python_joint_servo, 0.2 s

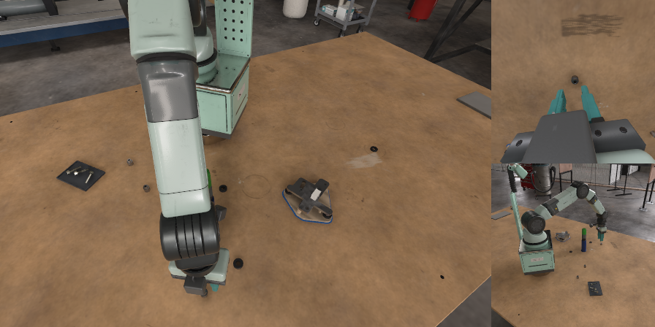R joints -24 63 2 79 -3 39 18, 520 210 61, 0 0 -100, 15 -99 0, 32. Camera 656 319 605, -65 -16 -75, -27 96 3
arm.servo_j([-0.415, 1.093, 0.033, 1.377, -0.051, 0.675, 0.317])
arm.gripper.move(0.032)

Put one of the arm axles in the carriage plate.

arm.servo_j([-0.393, 1.134, 0.039, 1.351, -0.053, 0.652, 0.295])
